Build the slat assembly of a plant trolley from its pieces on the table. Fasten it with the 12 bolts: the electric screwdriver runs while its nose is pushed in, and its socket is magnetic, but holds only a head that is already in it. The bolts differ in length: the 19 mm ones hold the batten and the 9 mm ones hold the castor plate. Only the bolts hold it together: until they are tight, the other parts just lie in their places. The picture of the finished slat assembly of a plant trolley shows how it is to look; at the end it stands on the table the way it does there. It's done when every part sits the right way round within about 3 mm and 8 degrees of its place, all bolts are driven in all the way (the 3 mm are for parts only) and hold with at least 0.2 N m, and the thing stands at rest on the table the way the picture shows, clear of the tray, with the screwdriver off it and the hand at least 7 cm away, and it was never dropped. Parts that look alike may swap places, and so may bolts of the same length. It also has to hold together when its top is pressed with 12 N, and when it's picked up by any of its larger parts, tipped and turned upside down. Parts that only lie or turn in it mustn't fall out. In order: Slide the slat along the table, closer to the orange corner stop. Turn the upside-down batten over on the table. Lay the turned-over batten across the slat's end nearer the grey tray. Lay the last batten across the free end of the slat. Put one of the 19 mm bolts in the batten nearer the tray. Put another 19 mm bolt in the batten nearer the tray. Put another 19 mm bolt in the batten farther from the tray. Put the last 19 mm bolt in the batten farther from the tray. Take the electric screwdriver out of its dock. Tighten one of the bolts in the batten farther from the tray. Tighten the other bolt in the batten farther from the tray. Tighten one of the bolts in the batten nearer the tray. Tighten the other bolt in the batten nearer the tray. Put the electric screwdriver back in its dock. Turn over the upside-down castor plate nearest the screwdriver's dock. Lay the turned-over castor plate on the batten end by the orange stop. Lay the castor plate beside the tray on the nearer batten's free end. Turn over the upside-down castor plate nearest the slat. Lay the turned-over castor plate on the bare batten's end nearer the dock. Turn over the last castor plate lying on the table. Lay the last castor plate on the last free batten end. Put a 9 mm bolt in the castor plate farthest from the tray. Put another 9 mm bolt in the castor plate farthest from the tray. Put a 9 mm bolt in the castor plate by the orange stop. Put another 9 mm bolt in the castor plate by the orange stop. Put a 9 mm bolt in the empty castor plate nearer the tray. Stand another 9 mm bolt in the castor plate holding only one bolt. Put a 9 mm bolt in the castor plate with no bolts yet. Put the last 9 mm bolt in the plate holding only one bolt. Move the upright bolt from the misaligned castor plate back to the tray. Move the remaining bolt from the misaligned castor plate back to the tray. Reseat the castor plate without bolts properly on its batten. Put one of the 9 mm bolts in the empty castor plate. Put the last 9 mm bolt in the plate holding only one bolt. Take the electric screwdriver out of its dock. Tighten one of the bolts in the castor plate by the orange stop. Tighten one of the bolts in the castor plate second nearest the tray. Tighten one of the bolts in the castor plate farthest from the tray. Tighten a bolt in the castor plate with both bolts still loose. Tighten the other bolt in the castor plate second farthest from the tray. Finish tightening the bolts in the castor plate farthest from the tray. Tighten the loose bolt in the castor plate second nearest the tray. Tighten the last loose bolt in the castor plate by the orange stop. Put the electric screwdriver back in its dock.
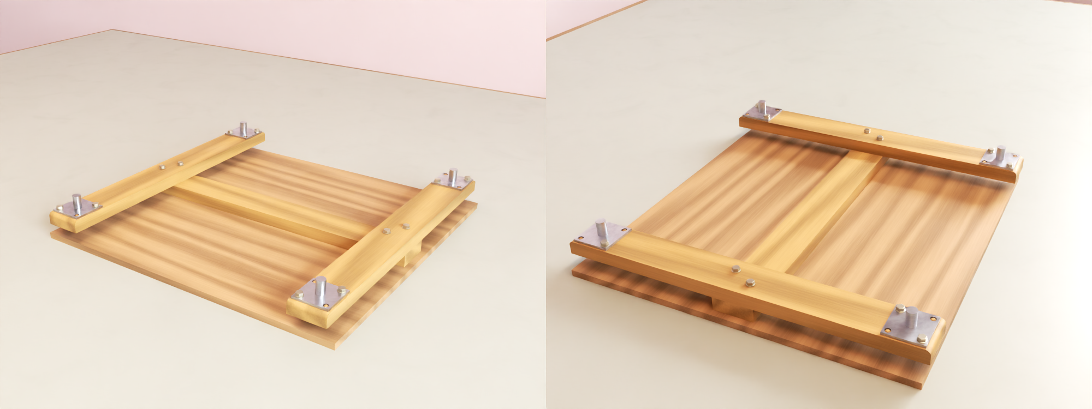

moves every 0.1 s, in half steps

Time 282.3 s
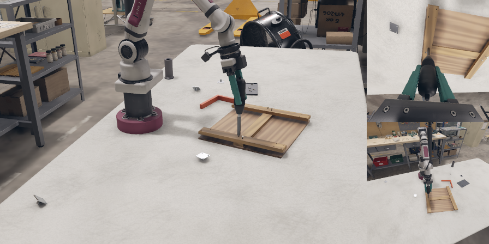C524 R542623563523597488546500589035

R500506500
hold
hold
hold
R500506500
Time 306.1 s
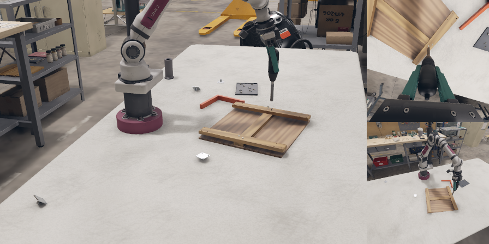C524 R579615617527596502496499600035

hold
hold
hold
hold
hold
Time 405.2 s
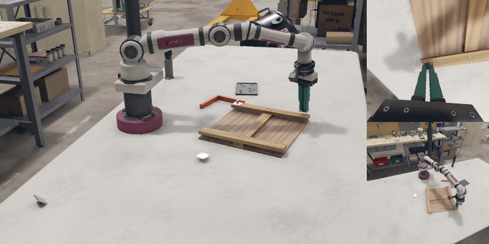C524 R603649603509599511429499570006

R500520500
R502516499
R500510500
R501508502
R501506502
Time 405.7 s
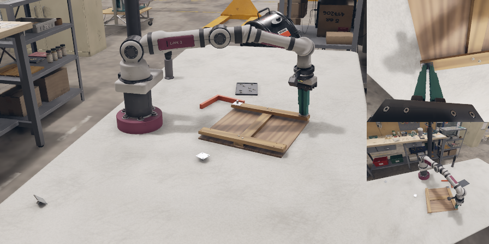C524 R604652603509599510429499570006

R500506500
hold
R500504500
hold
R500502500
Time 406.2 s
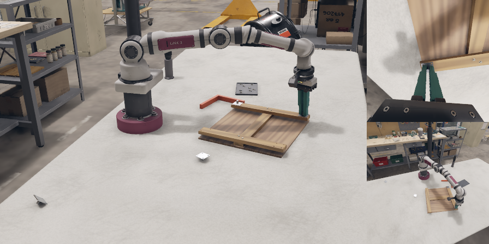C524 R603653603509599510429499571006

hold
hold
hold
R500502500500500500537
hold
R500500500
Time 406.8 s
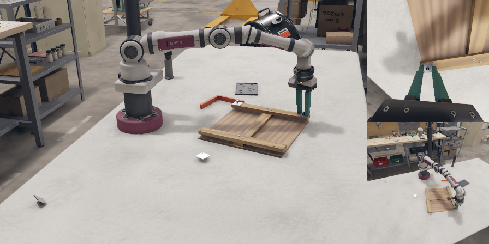C524 R603653603509599510429499571028

hold
hold
hold
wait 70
R500496500
R500490500
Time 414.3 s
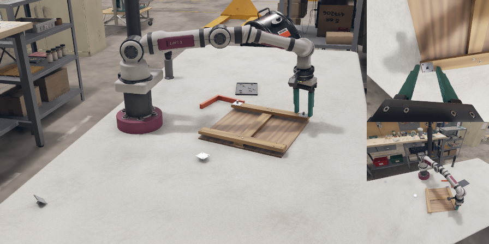C524 R603653603509599510429499571043

R499480498500500500505
R496466493498502501500
R486456483499508503506
R469456468497518503500
R454458454495526506506
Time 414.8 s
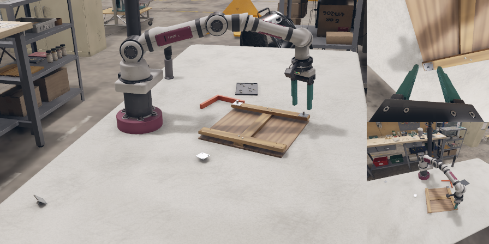C524 R599643598509599508436500577055

R442466441495532506500
R433474433498536507506
R426478431498538507500
R420482433497540505507
R419486435497542505500
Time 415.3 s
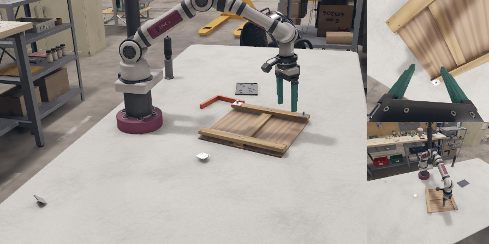C524 R581637580508600503465500594068

R419488435500542506505
R418492438500542506500
R416498440500542506500
R416500440500542506500
R415500443500542506500
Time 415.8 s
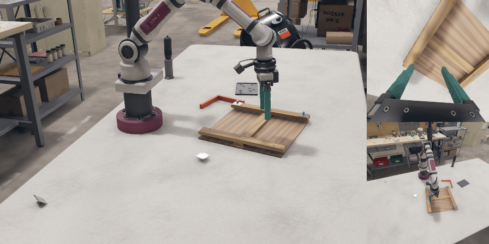C524 R560635564506600501503498600073

R412506446499542504500
R410512449499544504505
R409518451500544506500
R408520454500544506500
R408522455499544504500
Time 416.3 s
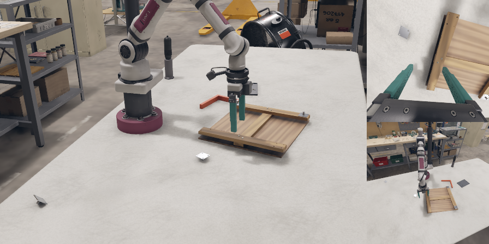C524 R536639550503600500542498591078

R410526459501544504497
R413532463501544504500
R416536466501542504500
R423538468499538504500
R436536476499532504500
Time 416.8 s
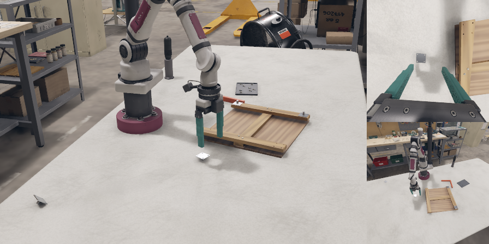C524 R514648541502600501572498569075

R455528485501522504500
R472518492501514502500
hold
R496502499
hold
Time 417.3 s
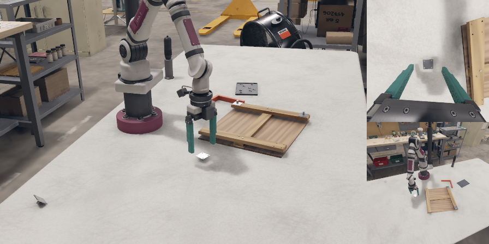C524 R509651539501600501578499563075

hold
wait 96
R500500500500502500503
R500500500504506501500
R498502501510512499494
R498502501518522498500
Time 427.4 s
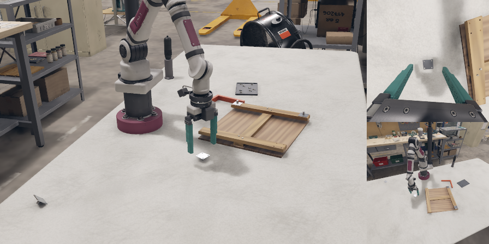C524 R509651539501600504581497559078

R499502503525532499485
R497502503529538499500
R497502503533542498495
R499502503535544497500
R498504501535542497494
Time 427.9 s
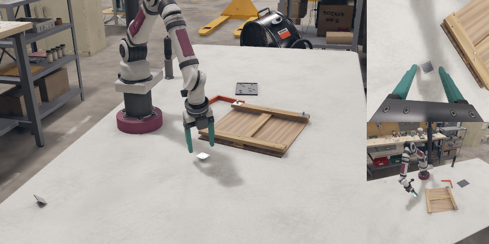C524 R509652540508595530596484525059

R498504501535542497500
R500502500533544498495
R499502498533544498500
R499502498535544497500
R499502498535544497500
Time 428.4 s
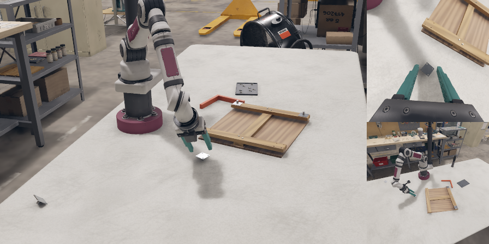C524 R508652540526581552596482479048

R499502498533542498500
R501502497533542498500
R501502496533542498503
R501506496531540499500
R501508496527534498500
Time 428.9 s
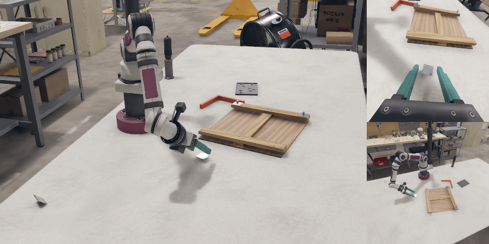C524 R509653539549563560580494441051

R501514496518522498495
R499518498510514499500
R500520500
R499520498
R499516498
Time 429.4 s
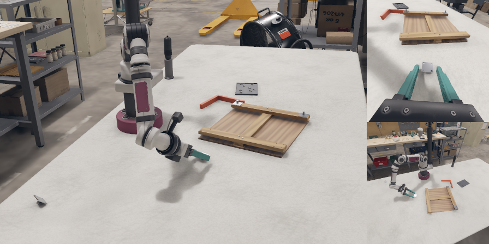C524 R509657538557557559572499431046

R498510501
hold
hold
hold
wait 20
R500500500500500500460
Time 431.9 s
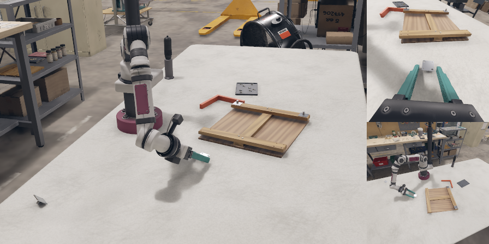C524 R508659538557557559572499431046

R500500500500500500460
R500500500500500500460
R500500500500500500466
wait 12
R500500500499502503500
R500498500495504506500
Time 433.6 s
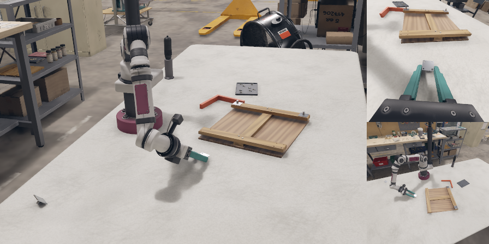C524 R508659538557558559572499431031

R500496500491508511500
R500492500485512517500
R500488500480518523500
R500486500476520531500
R498486501475522533500
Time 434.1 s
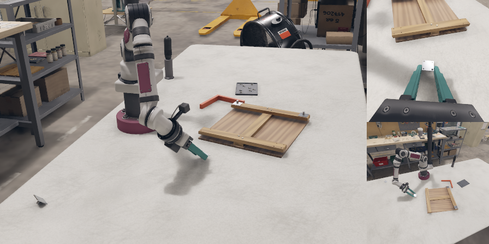C524 R508657538552575541562500422031

R499486503477522534500
R499490503478522536500
R498494501480522538500
R496496501480522538500
R498498501483522539500
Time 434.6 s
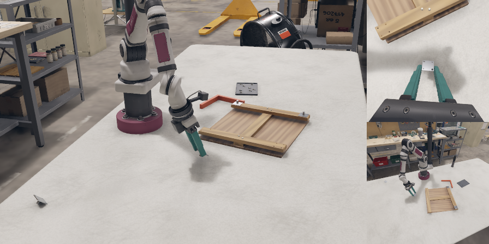C524 R508654539528595514545500410031

R499500503485522538500
R500500500485524538500
R500500500487524540500
R498500501488524542500
R496500501490524543500
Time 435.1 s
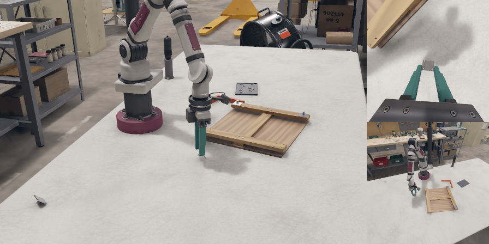C524 R507654539494600499525501403031

R497498499490524543500
R497498499492524542500
R498500501494524542500
R498502501496522541500
R497502503499522542500
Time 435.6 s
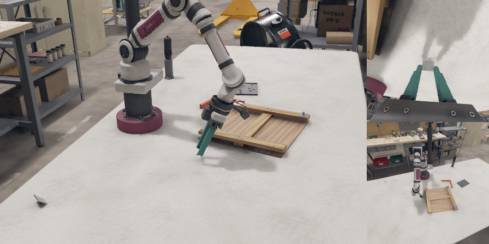C524 R507654540456590499503500400031

R497502503502522541500
R499504503505522542500
R499504503504522541500
R497504503505520536500
R497504503505516530500
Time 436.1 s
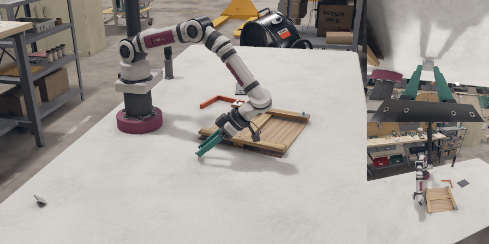C524 R507655540427567513483500401031

R499502503504510520500
R499502503502506512500
hold
hold
hold
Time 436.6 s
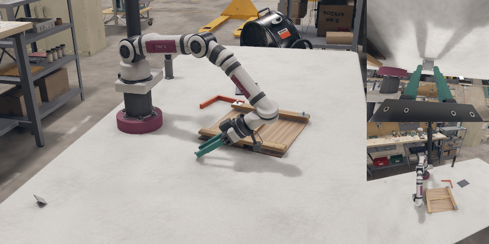C524 R506655541421559518478500402031

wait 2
R500500500500500500508
R502502499
hold
R500504500499500498500
R500506500499500496500
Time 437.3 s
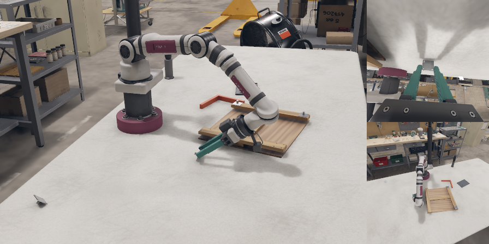C524 R507656541422560518478500403032

R502506499499500490500
R504508499496500482500
R506508500494500475500
R510506499493500471500
R510506497493502471500
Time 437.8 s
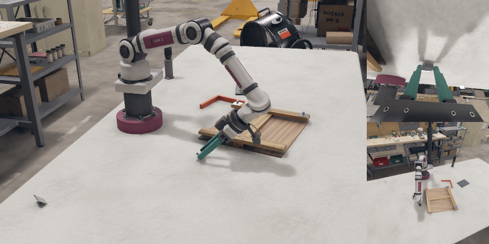C524 R508657540435575515478500402032

R510506497493502471500
R510508497492500469500
R508508498492500469500
R508508498493500471500
R508508498493500471500
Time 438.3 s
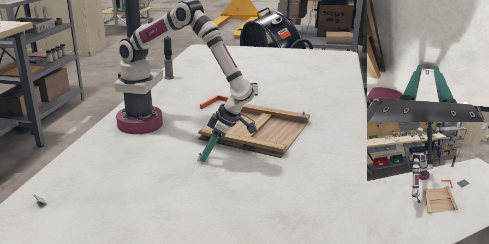C524 R510660540458590509477499403032

R506508498493500471500
R504506499493500471500
R504506499493500473500
R502504499495500478500
R502502499497500484500
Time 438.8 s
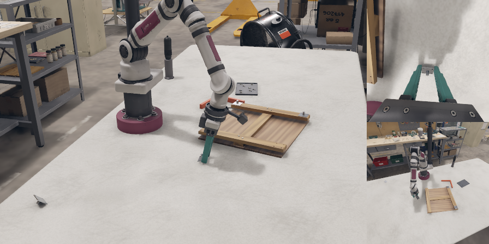C524 R512661539481598504477500403032

R502502499497500490500
R500502500499500496500
hold
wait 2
R500500500500500500520
hold
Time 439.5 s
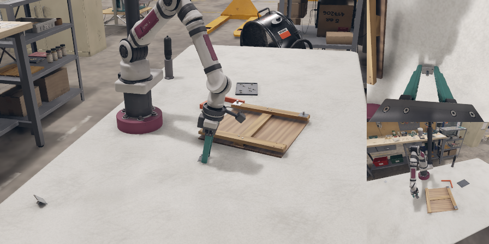C524 R512661539484599503477500403032

hold
hold
hold
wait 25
R500496500
R500488500500500500497
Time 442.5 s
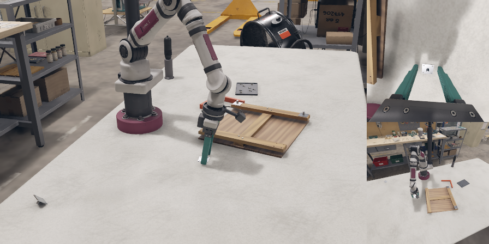C524 R512660539484599503477500403052

R500480500500500500507
R500474500500502500490
R498478501499504498488
R496486501499508498476
R494498502499508498500
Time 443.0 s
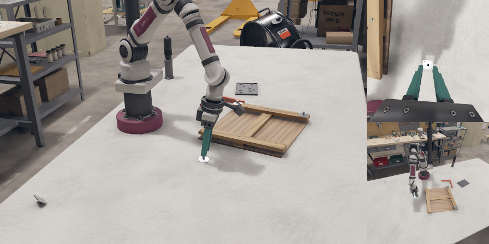C524 R511655539485599503473499404025

R494508502499508496497
R496516501
R498520501499504498500
R500518500
R500516500
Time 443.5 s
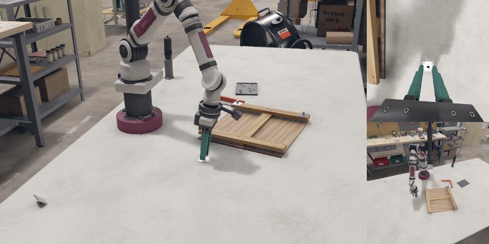C524 R510660540487599504469499405022

R500512500
R500508500
R502504499
hold
R500504500
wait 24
R500500500
R500498500501500502478
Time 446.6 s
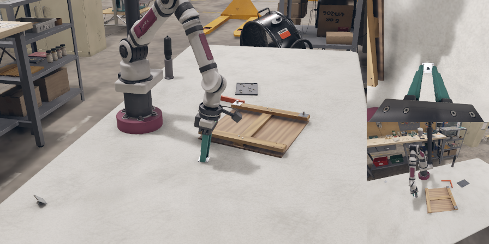C524 R511661540487599503469499405022

hold
R500498500
hold
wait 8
R500496500
R500488500
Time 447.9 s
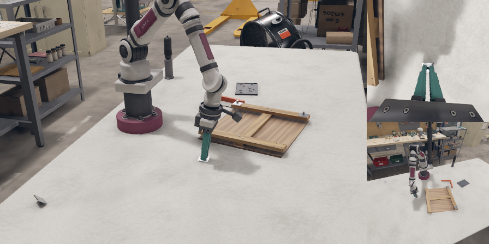C524 R511660540487599504469499405006

R501474502500498500500
R500458506500494500500
R501448516502484499500
R503446530502472499500
R507450542501460502500
